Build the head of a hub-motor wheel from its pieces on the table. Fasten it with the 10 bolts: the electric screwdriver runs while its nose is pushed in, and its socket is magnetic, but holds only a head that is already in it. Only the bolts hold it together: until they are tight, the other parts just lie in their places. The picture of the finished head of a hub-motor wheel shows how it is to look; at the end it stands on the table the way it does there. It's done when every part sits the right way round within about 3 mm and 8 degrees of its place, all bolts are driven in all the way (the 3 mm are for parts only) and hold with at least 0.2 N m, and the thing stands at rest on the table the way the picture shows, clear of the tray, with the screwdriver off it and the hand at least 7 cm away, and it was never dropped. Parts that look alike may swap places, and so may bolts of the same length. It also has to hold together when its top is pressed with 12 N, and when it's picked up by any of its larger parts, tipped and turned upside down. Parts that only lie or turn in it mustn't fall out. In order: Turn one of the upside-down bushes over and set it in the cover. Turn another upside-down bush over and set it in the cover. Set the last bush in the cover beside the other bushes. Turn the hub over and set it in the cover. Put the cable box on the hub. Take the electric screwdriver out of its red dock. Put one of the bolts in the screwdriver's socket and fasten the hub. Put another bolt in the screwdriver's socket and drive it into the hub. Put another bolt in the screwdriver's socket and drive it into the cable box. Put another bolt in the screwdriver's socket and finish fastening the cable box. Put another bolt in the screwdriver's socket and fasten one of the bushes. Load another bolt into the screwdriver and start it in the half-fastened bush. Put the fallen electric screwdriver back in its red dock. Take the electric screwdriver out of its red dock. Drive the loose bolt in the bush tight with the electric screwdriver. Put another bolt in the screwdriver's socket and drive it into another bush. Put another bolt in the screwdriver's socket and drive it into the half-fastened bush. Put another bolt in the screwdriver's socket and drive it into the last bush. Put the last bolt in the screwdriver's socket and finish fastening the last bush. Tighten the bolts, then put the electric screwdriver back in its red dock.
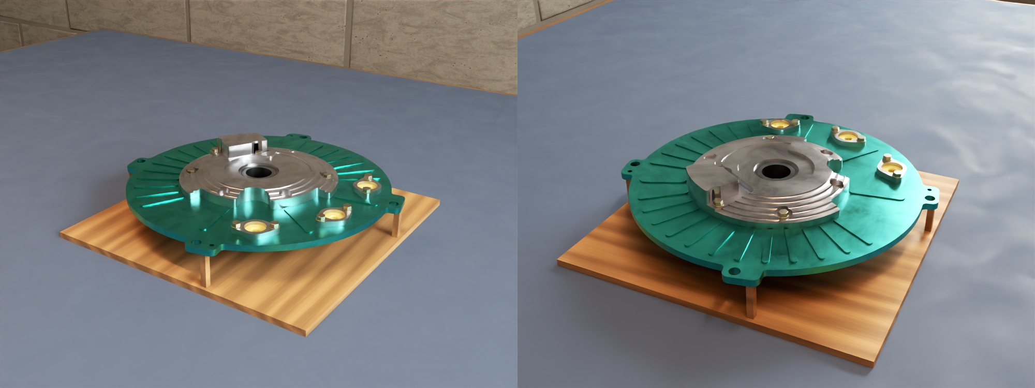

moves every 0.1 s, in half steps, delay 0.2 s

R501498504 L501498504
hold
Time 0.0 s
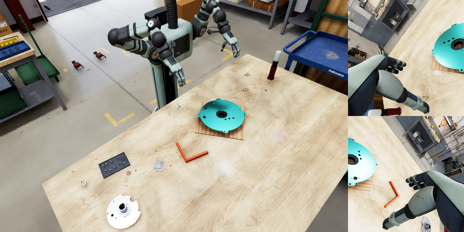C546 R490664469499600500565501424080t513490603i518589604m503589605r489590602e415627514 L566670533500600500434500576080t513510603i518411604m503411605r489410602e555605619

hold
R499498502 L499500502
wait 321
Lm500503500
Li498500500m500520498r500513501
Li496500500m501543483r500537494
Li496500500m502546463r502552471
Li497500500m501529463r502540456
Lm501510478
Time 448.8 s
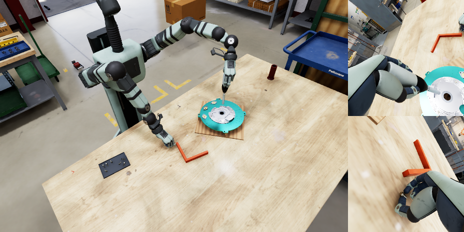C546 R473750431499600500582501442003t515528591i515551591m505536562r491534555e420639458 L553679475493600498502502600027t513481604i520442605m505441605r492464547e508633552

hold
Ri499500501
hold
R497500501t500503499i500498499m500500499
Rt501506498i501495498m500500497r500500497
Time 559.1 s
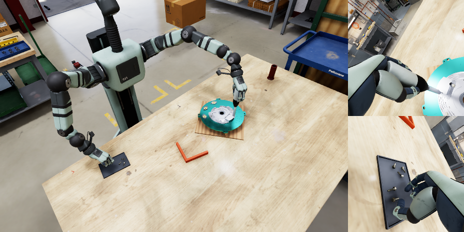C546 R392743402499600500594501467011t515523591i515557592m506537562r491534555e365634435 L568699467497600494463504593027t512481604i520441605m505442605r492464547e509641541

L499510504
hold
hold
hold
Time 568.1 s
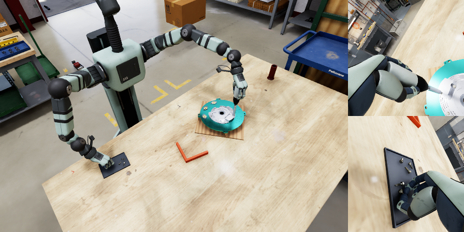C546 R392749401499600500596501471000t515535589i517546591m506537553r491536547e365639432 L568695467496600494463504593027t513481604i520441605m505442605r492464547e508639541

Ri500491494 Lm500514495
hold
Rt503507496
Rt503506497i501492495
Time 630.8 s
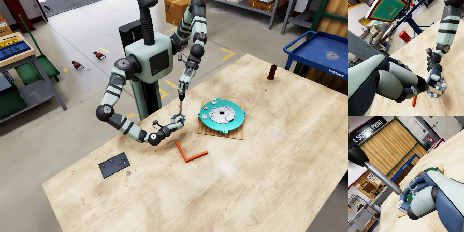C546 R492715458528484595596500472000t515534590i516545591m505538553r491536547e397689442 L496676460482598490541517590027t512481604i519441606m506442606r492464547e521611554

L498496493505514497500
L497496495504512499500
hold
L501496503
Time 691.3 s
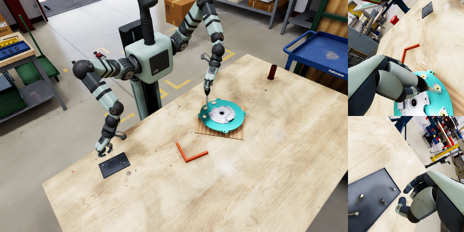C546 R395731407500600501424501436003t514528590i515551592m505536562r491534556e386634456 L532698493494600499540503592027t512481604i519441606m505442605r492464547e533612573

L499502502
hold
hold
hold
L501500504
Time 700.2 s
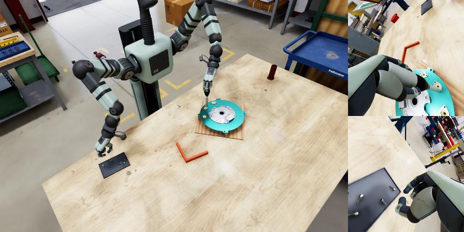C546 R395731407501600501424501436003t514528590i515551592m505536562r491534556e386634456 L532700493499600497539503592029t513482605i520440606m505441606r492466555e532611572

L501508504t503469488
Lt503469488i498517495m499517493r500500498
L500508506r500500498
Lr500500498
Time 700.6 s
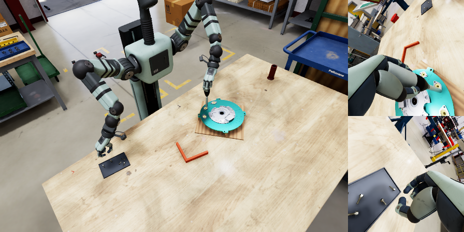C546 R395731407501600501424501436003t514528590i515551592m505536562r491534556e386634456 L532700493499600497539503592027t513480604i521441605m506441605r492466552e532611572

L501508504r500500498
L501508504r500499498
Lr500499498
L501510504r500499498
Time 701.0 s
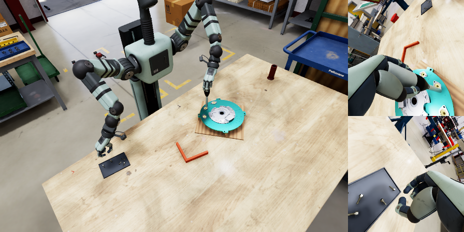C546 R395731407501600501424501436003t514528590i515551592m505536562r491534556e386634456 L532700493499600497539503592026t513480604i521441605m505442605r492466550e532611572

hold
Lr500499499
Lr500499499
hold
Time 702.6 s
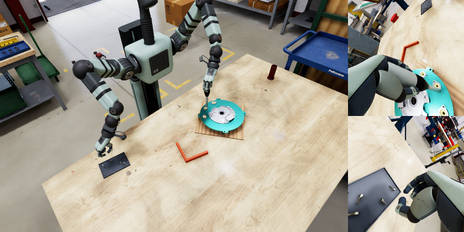C546 R395731407501600501424501436003t514528590i515551592m505536562r491534556e386634456 L532701493499600497539503592027t511481604i521441605m506441606r491464547e533611572

Lt503469488
hold
hold
hold
hold
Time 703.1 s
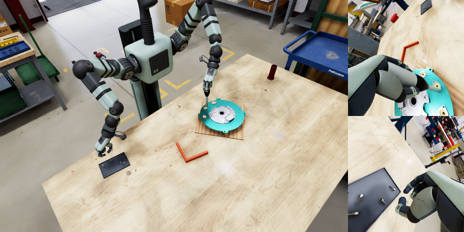C546 R395731407501600501424501436003t514528590i515551592m505536562r491534556e386634456 L532701493499600497539503592026t511481604i520441605m505441606r491464547e533611572

L501506504m500516493e476490475
L501502504t503470489i498516495
L499494504m500516494
L501484504
L501478504
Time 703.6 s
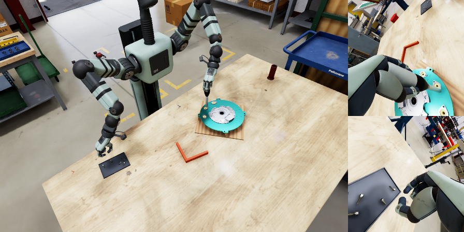C546 R395731407501600501424501436003t514528590i515551592m505536562r491534556e386634456 L532700493499600498539503592027t512481604i521441605m505441606r491464547e529609570

L499472504t504471489
L498476506
hold
hold
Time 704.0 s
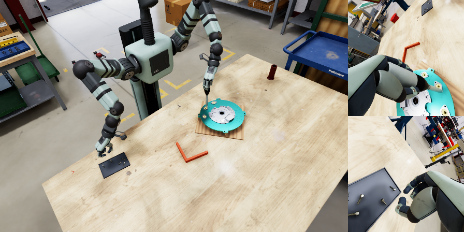C546 R395731407500600501424501436003t514528590i515551592m505536562r491534556e386634456 L532697493499600498539502592027t512481604i522442605m506441606r491464547e528608572

hold
Lt504470489
hold
hold
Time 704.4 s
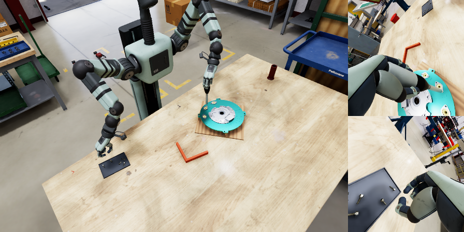C546 R395731407500600501424501436003t514528590i515551592m505536562r491534556e386634456 L532696493499600498539502592027t512481604i522442605m506441606r491464547e527608572

Lt504470489
hold
Lt505470489
hold
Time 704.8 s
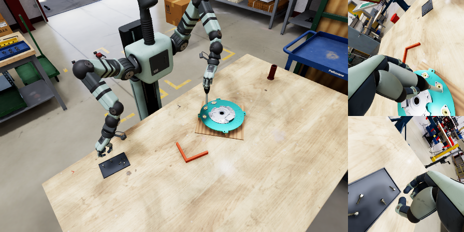C546 R395731407500600501424501436003t514528590i515551592m505536562r491534556e386634456 L532696494499600498539502592027t512481604i522442605m506441606r491464547e527608572

hold
Lm499515494
hold
Li496516495
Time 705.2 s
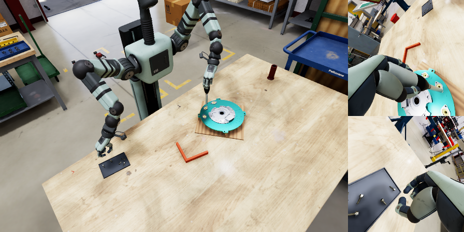C546 R395731407500600501424501436003t514528590i515551592m505536562r491534556e386634456 L532696494499600498539502592027t514481604i522441605m506442606r491464547e527608572

hold
R501504503
R501512504
R501522504 Lt503470489
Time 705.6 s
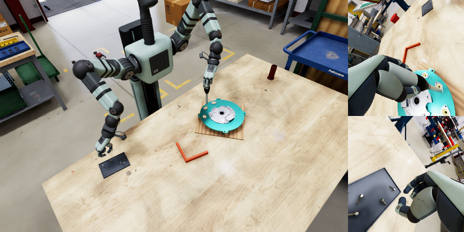C546 R395731407500600501424501436003t514528590i515551592m505536562r491534556e386634456 L532696494499600498539502592027t514481604i520441605m505442606r491464547e527608572

R501532504 Li498516495
R501536504
R501534504499500502500
R501526503
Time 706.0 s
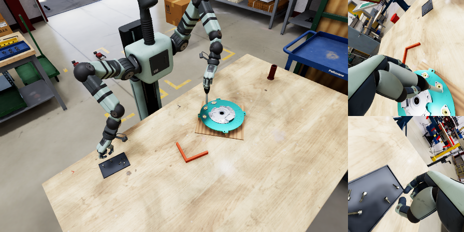C546 R395736407501600501424501436003t514528590i515551592m505536562r491534556e387637454 L532696494499600498539502592027t514481604i520441605m505442606r491464547e527608572

R503518505 Lt502470489
R501508504
hold
hold
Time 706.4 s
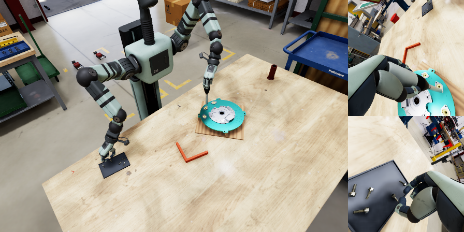C546 R395743408500600501424500436003t514528590i515551592m505536562r491534556e389641451 L532696493499600498539502592027t514481604i521441605m505442606r491464547e527608572

hold
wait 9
R499502502
R499508502
R499516502
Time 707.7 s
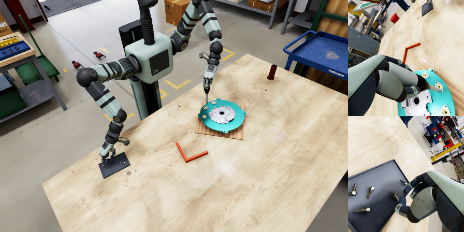C546 R395743408500600501424500436003t514528590i515551592m505536562r491534556e389641451 L532696494499600498539502592027t514481604i521441605m505442606r491464547e527608572

R501520504
R501518504
R499512504498498499500e495514496
R499508504
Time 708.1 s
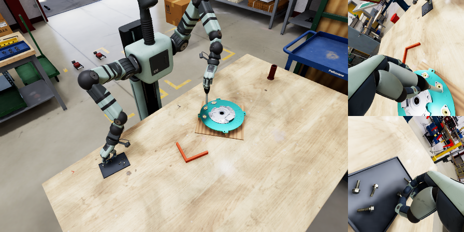C546 R395747408500600501424500436003t514528590i515551592m505536562r491534556e390643449 L532696494499600498539502592027t514481604i521441605m505442606r491464547e527608572

R499504502
hold
R501500503
hold
Ri499500500
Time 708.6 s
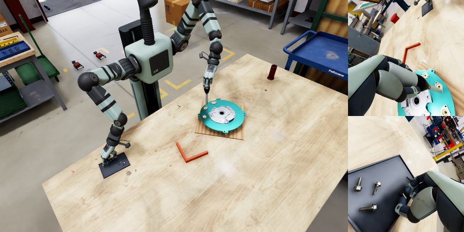C546 R395749408500600500424500435003t514528590i515551592m505536562r491534556e390645448 L532696494499600498539502592027t514481604i521441605m505442606r491464547e527608572

Rt500501500
Rt500502500i500499500
Rt501504499i501497499m500500499r500500499
Rt501506498i501495498m500500497r500500497
R499500502t501506497i501495497
Ri500496498m500500497r500500498
Rt500503499m500500497r500500498
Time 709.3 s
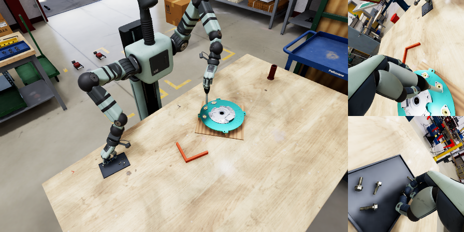C546 R395749408500600500424500435000t515533589i516547590m505536560r491534554e390646448 L532696494499600498539502592027t514481604i521441605m505442606r491464547e527608572

Rr500500498
Ri501497499m500500497r500500498
R499500502t500503499r500500498
Rm500500497r500500498
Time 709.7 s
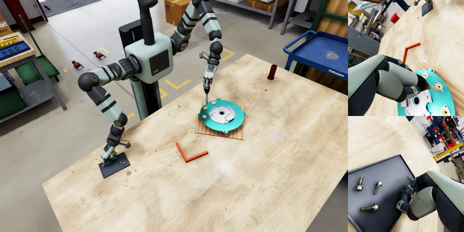C546 R395749408500600500424500435000t515534588i516547590m506536557r491534551e390646448 L532696494499600498539502592027t514481604i521441605m505442606r491464547e527608572

Ri500497499r500501498
Rm500501498r500501498
Ri500496499
Rm500501499r500501499 Lt502470489
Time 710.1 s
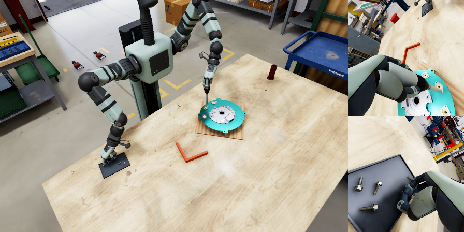C546 R395749408500600500424500435000t515534589i516546590m506536554r491535549e390646448 L532696494499600498539502592027t514481604i521441605m505442606r491464547e527608572

R499500504t501504499r500501499
hold
Ri501496498
hold
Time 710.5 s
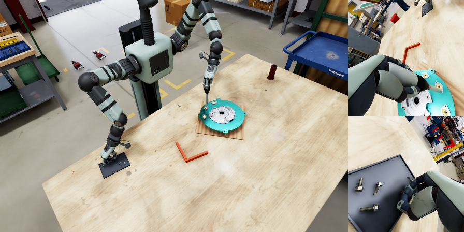C546 R395749407500600500424500435000t515534589i516546590m506537553r491536547e390646448 L532696494499600498539502592027t513481604i521441605m505442606r491464547e527608572

hold
Rt501507497i501492496
Rt501508496i501491495
Ri502491495
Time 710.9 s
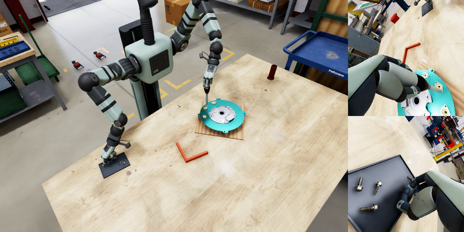C546 R395749408500600500424500435000t515535589i516546590m506537553r491536547e390646448 L532696494499600498539502592027t513481604i521441605m505442606r491464547e527608572

Rt501506497i501493496
Rt501505498i499494497m500500501
Rr500500501
hold
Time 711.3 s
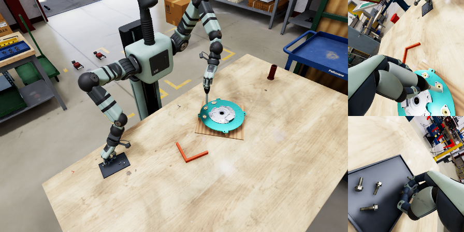C546 R395749408500600500424500435000t514535589i517545590m506537553r491536547e390646448 L532696494499600498539502592027t513481604i521441605m505442606r491464547e527608572

Rt501502499i499497498m500500501
Rt502501500i499498499m500500502r500499502
Rm500499503r500499503
hold
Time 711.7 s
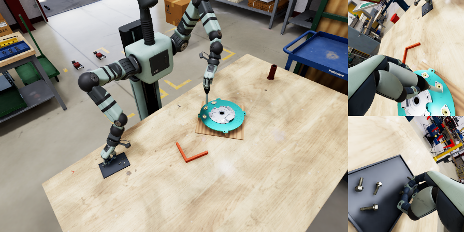C546 R395749408500600500424500435000t514535589i517545591m506537554r491536548e390646448 L532696494499600498539502592027t513481604i521441605m505442606r491464547e527608572

Rt501502500m500500502
hold
Rt500503499
Rt501504499i501497498
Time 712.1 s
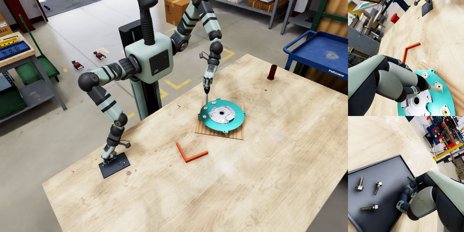C546 R396749408500600500424500435000t515534589i516546591m506537557r491535551e390646448 L532696494499600498539502592027t513481604i521441605m505442606r491464547e527608572

Rt501505498i501496497m500500499
Ri501495497r500500499
Rt501505498
Rt501506498i500494497m500500499
Rt501507497i500493496r500500499
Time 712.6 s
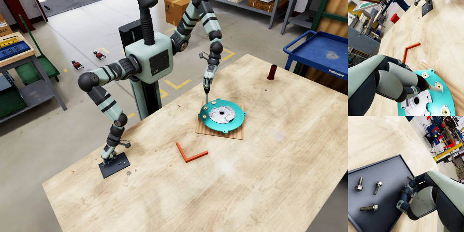C546 R395749408500600500424500435000t515534589i517546590m506537557r491535550e390646448 L532696494499600498539502592027t513481604i521441605m505442606r491464547e527608572

Rm500500498
Rt501507497i502492496r500501498
Rt501508496i502492495
R499500502i501491495m500501499 L499496502
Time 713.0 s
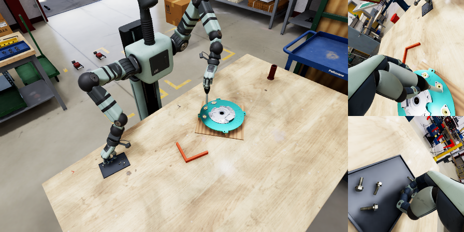C546 R395749408500600500424500435000t516535589i516546590m506537555r491535549e390646448 L532696494499600498539502592027t513481604i521441605m505442606r491464547e527608572

R499494502 L499492502
R504486501503500499500 L498486499
R513472500503496497500t503504498i497495496 L494478500
R522458497504494495500t503501500i497498499m500499501r500499501 L492472499497500501500
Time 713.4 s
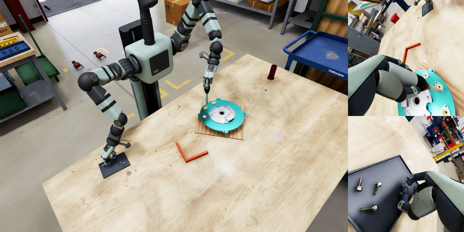C546 R396748407500600501424501435000t514535589i519544590m506538554r491536548e389645449 L532695493499600498539502592027t513481604i521441605m505442606r491464547e527608573

R531450495507490492500m500499502r500499502 L492464498
R542448493510486489500m500499503r500499503 L489460494
R556452489511482485500t501503499 L486460491499500502500
R567458488513478481500t501504498i501496497 L483462488
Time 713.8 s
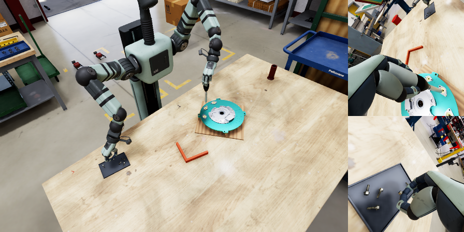C546 R401740406505600505428507431000t516534590i516546591m506537555r491535549e388640452 L530689492498600497539503592027t513481604i521441605m505442606r491464547e525607575

R572462492513478479500t501505498i501495497 L480462485497500501500
R570466498513478479500i501494496r500500499 L477462486497500503500
R565466500512476477500t500506497m500500499 L477462486
R565466502512476475500t501507497i502493496 L480462485497500503500
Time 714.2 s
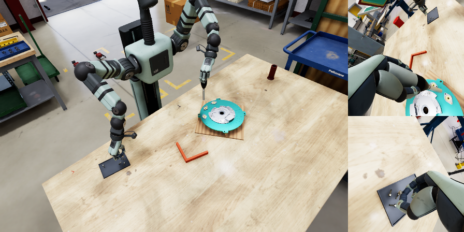C546 R418730404519597518444526421000t516534590i516546591m506537557r492535551e387635455 L525680488496600496539505592027t513481604i521441605m505442606r491464547e522605576

R560468503512478475500t501507496i502492495r500501499 L480464485
R559472505511478474500t501508496m500501499r500501499 L480464485497500503500
R559476507509478473500i499490493r500501499 L478466484
R558480508509480473500t501509495m500501498r500500499e487520494 L473466485499500504500
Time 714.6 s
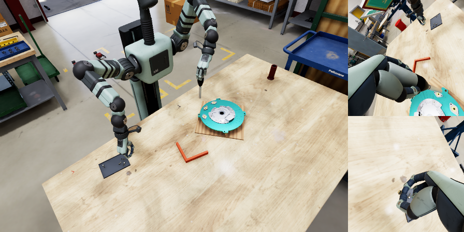C546 R431724405531590530463540416000t516535590i520545591m506537556r491535550e386635456 L521673485495600495539507592027t513481604i521441605m505442606r491464547e520605576

R554482514509480471500i498490492r500500498 L473466485
R553482517507480471500t503510494 L474468483497500501500
R553480519505482470500i501489492m500500499 L475470481497500503500
R549482522505482470500 L475470481497500503500
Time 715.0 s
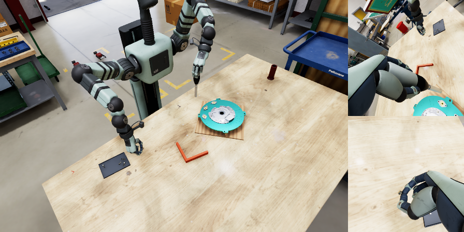C546 R446719408544579543489552415000t515535590i516546592m506538554r492536548e382640455 L515665480493600493539509592027t513481604i521441605m505442606r491464547e518604574

R546484526505482470500 L476468484497500503500
R544484527506484468500t502509495 L475468486497500503500
R541482528504486468500 L473472485497500503500
R541482528502486467500 L472472482
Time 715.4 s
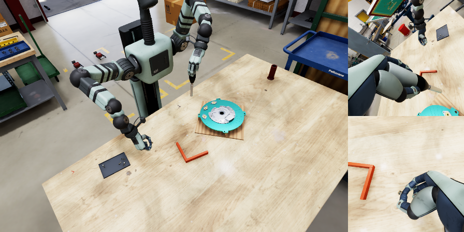C546 R456716412553567552510556417000t516535590i516546592m506538553r492536547e379644454 L510660476490599492538511592027t513481604i521441605m505442606r491464547e517604572

R541484530502486467500 L472472482499500504500
R542484533503486465500 L473472481499500504500
R541482535503488465500 L475470481497500503500t503471489
R539482536503490465500 L473470481497500503500
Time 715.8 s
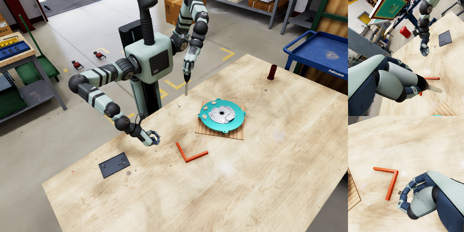C546 R465712418562551560533552421000t516535590i516546592m506538553r492536547e374652454 L503654471488599491538513591027t513481604i521441605m505442606r491464547e515604570

R536484539502490467500 L475472481497500503500
R535486541500492466500 L476474484497500503500
R533486547501494465500 L479476487
R534484551501494465500 L484480491497500501500
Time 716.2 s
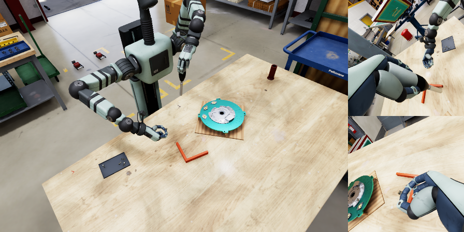C546 R475708427568531566553541426000t516535590i516546592m506538553r492536547e371661453 L497648465486598489538516591027t513481604i521441605m505442606r491464547e513604565

R531484554501496465500 L491486495
R528486555501496465500 L496492499
R528488557499498464500
R529488560499500464500 L499496504
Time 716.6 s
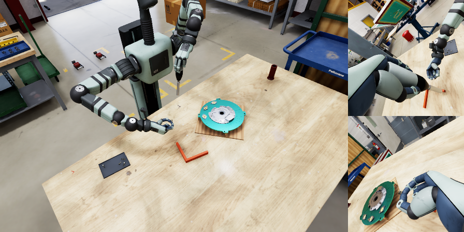C546 R482704438571511569565526429000t516535590i516546592m506538553r492536547e371667452 L494645463485598488538517591027t513481604i521441605m505442606r491464547e512605563

R524486562501500465500
R520484561502500467500
R516486554500502473500
R515488545500502479500
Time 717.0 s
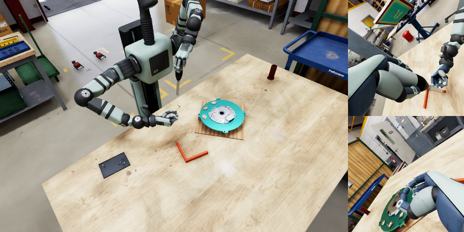C546 R487701450572494569570510429000t516535590i516546592m506538553r492536547e376668449 L494645463485598488538517591027t513481604i521441605m505442606r491464547e512605563

R510492535500500487500
R505496523500500494500
R503498511499500496500
hold
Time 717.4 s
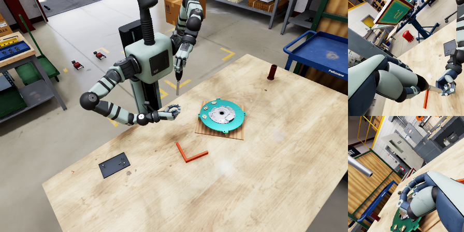C546 R490699458571485569570501428000t516535590i516545592m506538553r492536547e383671445 L494645463485598488538517591027t513481604i521441605m505442606r491464547e512605563

hold
Rt501509496
R499498504
Ri502489491
